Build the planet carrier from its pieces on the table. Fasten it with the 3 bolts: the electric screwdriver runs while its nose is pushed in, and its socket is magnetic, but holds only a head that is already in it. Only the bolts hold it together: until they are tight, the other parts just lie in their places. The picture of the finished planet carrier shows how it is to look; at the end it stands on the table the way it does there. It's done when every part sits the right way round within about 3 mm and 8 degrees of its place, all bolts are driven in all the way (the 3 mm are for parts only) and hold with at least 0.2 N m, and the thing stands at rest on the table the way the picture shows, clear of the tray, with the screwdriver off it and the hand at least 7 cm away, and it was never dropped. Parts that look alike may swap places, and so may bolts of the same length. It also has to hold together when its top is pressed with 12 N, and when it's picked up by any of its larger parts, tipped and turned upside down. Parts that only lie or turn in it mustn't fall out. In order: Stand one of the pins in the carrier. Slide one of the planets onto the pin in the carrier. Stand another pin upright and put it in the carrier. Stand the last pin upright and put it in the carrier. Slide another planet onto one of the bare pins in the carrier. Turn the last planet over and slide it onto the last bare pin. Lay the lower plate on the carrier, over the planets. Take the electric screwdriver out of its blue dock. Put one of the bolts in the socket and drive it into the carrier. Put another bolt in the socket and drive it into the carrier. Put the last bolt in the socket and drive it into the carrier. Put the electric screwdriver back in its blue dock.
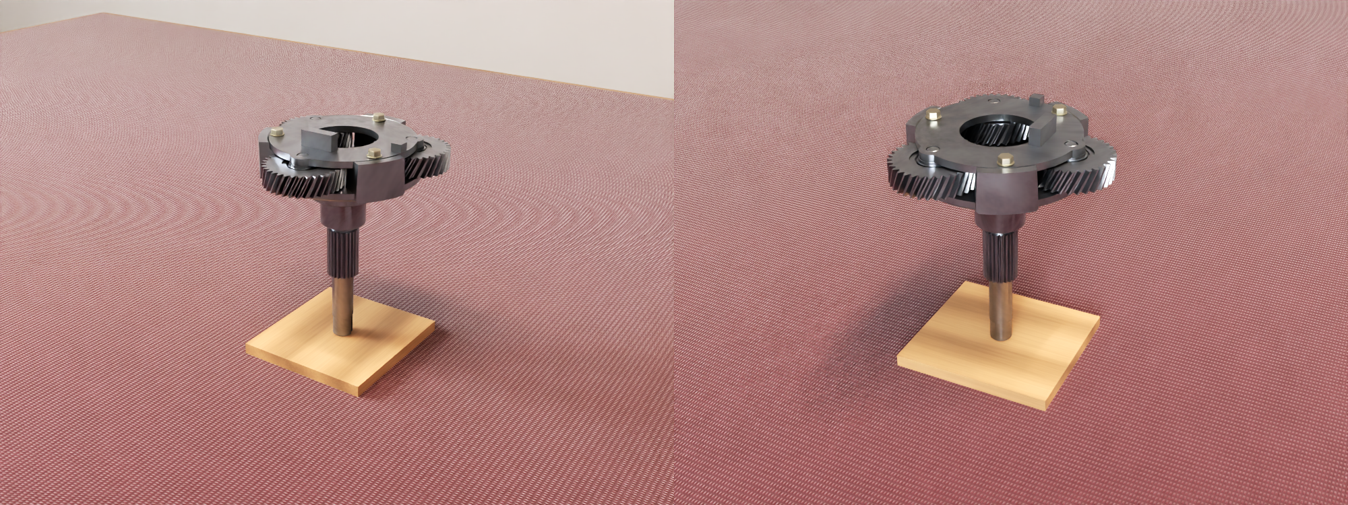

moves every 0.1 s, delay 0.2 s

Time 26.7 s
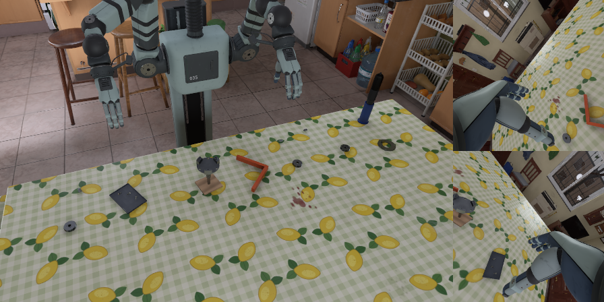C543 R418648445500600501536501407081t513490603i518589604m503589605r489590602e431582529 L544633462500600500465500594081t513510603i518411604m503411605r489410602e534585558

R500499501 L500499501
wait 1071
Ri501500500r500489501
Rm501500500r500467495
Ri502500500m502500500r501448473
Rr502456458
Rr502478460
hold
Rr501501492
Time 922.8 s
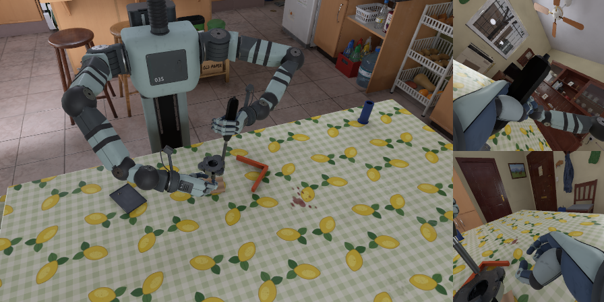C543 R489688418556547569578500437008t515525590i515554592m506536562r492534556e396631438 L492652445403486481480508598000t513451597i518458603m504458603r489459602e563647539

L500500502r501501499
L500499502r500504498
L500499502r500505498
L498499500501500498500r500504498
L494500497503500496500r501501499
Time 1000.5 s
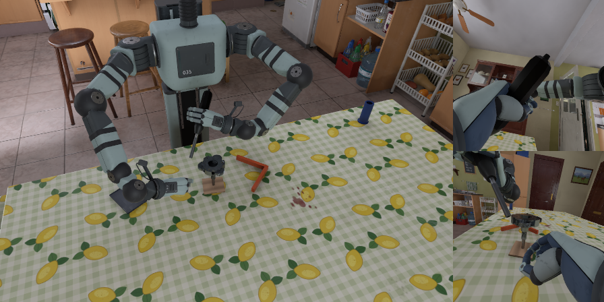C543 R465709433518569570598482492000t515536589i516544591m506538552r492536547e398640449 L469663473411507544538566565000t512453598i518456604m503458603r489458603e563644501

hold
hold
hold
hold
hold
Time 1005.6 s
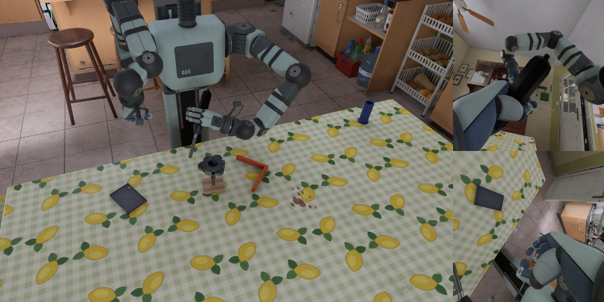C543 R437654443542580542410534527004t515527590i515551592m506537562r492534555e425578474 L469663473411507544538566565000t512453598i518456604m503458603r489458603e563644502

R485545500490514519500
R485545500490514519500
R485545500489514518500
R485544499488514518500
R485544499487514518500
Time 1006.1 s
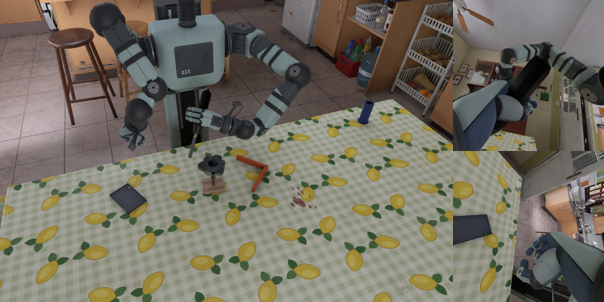C543 R428679441518597519412508546004t515527590i515551592m506537562r492534555e420589463 L469663473411507544538566565000t512453598i518456604m503458603r489458603e563644502

R485544499487513518500
R487544500488512516500
R489542501489510514500
R492537502492507510500
R494531502495504506500
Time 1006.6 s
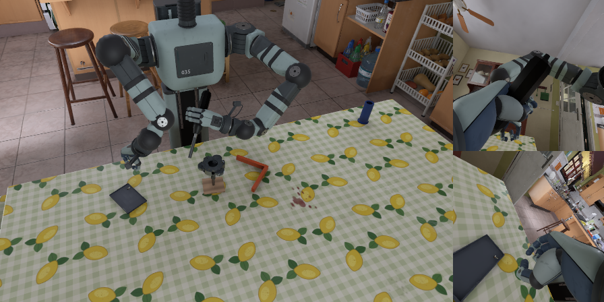C543 R420704439489599495425495566004t515527590i515551592m506537562r492534555e425607453 L469663473411507544538566565000t512453598i518456604m503458603r489458603e563644502

R497521501498502502500
R499512501
R500505501
hold
hold
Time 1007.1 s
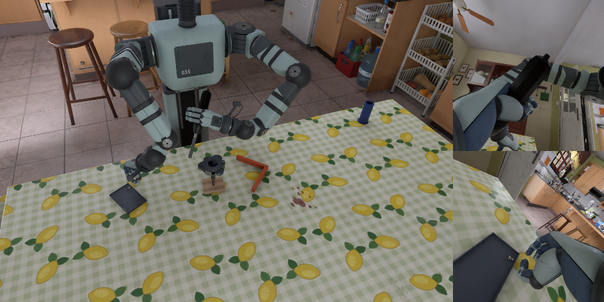C543 R417716439481598490429493571004t515527590i515551592m506537562r492534555e428616450 L469663473411507544538566565000t512453598i518456604m503458603r489458603e563644502

hold
R499499501
hold
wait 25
R499501500
R497502499
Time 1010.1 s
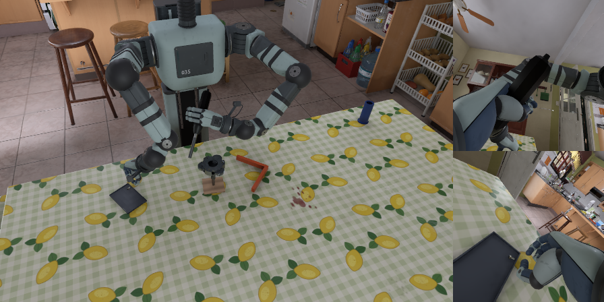C543 R417716439481598490429493570004t515527590i515551592m506537562r492534555e427616450 L469663473411507544538566565000t512453598i518456604m503458603r489458603e563644502

R496503498500499500500
R497503498
R497503498499499500500
R497503498
R497503498500499500500
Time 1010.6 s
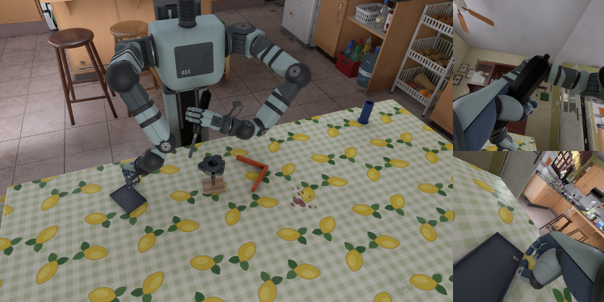C543 R416718438481598490428494570004t515527590i515551592m506537562r492534555e427618450 L469663473411507544538566565000t512453598i518456604m503458603r489458603e563644502

R497503498
R497503499
R498504500
R499505501
R500504501
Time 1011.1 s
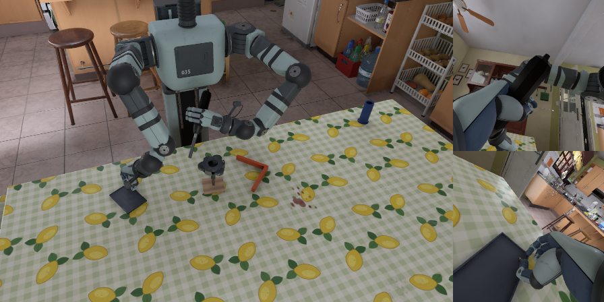C543 R414720436481598490428493569004t515527590i515551592m506537562r492534555e428619449 L469663473411507544538566565000t512453598i518456604m503458603r489458603e563644502

R500504501
hold
R499501502
R500501501
R500501501
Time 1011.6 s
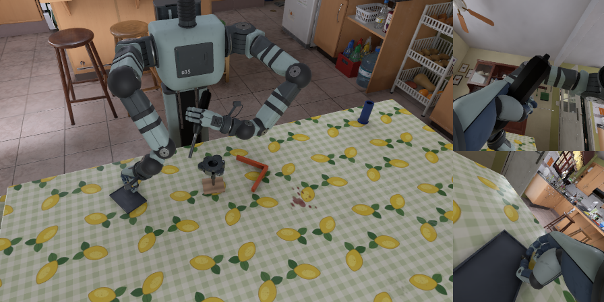C543 R414722436481598490428493569004t515527590i515551592m506537562r492534555e428621449 L469663473411507544538566565000t512453598i518456604m503458603r489458603e563644502

hold
R499500501
hold
R500500501
R500499501i499501500
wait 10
R500500501
hold
R501500500
R501501500
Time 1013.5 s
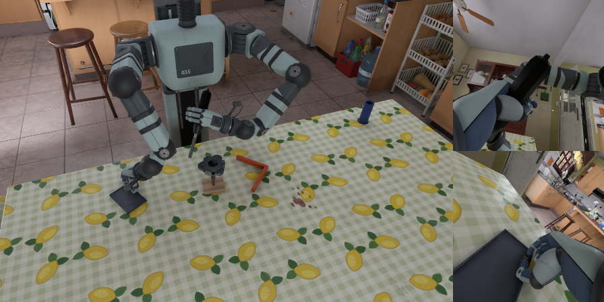C543 R414723436481598490428493569005t515527590i515552592m506537562r492534555e428622449 L469663473411507544538566565000t512453598i518456604m503458603r489458603e563644502

hold
R501500500t500499501
hold
hold
R500501501t500498502
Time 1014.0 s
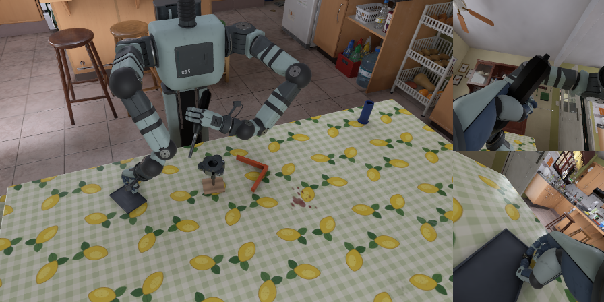C543 R415723436481598490428494569004t515528590i515552592m506537562r492534555e429622449 L469663473411507544538566565000t512453598i518456604m503458603r489458603e563644502

Ri500499500
Rt500499501
R499500501t500502499i501497498m500500499r500500499
Rt500504499i501495498m500500497r500500497
Rt500503499i501496499
R500500501t500502499m500500497
Rt500502500i500498500m500500497r500500498
Rt500502500r500500498
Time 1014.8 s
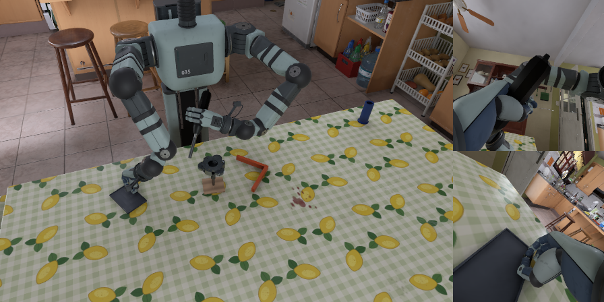C543 R415723436481598490428493569000t515532589i516547590m506537559r492534553e429622449 L469663473411507544538566565000t512453598i518456604m503458603r489458603e563644502

R499500501t500503500i500498500m500500497r500500498
Rt499498502i499502502m499500500r500500499
Ri499501502m499500506r500500505
R500501501t500499501i500499500m500500506r500500504
R500501501t500502499i501496498m500500502r500500502
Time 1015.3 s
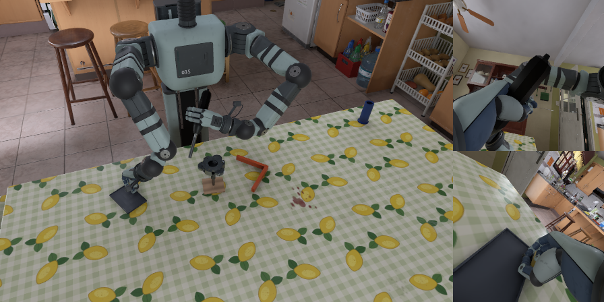C543 R415723435481598490428493569000t515533589i516547591m505536558r492534552e429622449 L469663473411507544538566565000t512453598i518456604m503458603r489458603e563644502

Rt500503499m500500497r500500498
Rm500500497
Rm500500497r500500498
Rm500500497r500500498
Ri500497499r500500498
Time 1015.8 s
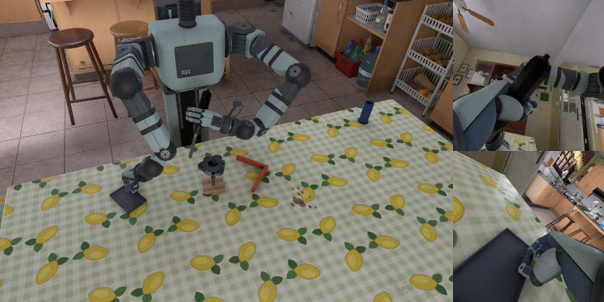C543 R415724435481598490428493569000t515534589i516545591m505536558r492534552e429622449 L469663473411507544538566565000t512453598i518456604m503458603r489458603e563644502

Rm500500497r500500498
Rr500500498
Rt500503499r500501498
Rm500501499r500501498
R500500502m500501499
Rm500501499r500501499
Rr500501499
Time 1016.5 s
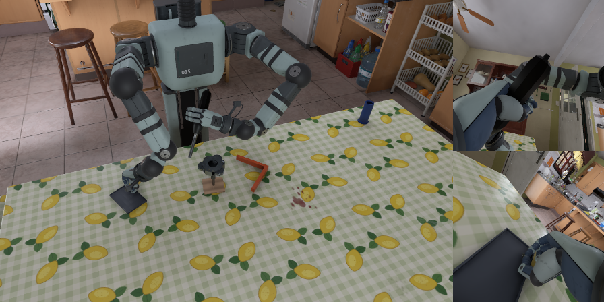C543 R415723435481598490428493569000t515534589i516545591m505537553r492535548e429622449 L469663473411507544538566565000t512453598i518456604m503458603r489458603e563644502

hold
Rr500501499
R499500501
hold
R499499501
R499498501
R500496501
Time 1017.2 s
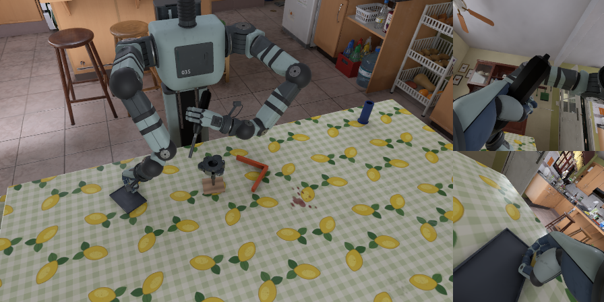C543 R415723435481598490428493569000t515534589i516545591m505538553r492536547e429622449 L469663473411507544538566565000t512453598i518456604m503458603r489458603e563644502

R500493501i501497498
R500492502t501503499
R500493502
R500495501
hold
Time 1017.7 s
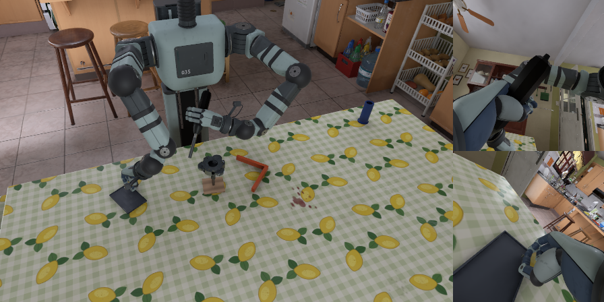C543 R415721436481598490428493569000t515534589i516545591m505538553r492536547e428620449 L469663473411507544538566565000t512453598i518456604m503458603r489458603e563644502

R500498501
hold
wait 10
Rt501504498
hold
hold
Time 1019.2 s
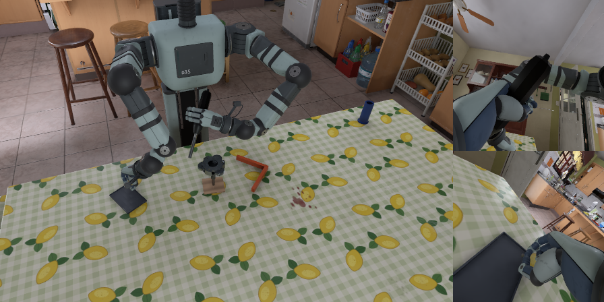C543 R415720436481598490428493569000t515534589i516545591m505538553r492536547e428619449 L469663473411507544538566565000t512453598i518456604m503458603r489458603e563644502

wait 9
Ri500497499
hold
hold
hold
hold
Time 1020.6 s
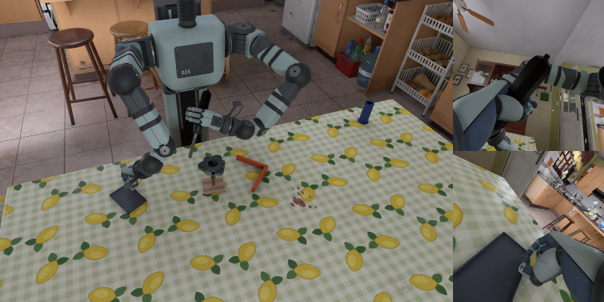C543 R415720436481598490428493569000t515534589i516545591m505538553r492536547e428619449 L469663473411507544538566565000t512453598i518456604m503458603r489458603e563644502

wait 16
L499498501500500500500
L496498499502499501500
R500498501 L491497497504498503500
R499497501 L486495494507496506500
R499495501500499499500 L482493491510495509500
R499494501501498498500 L481492490512494510500
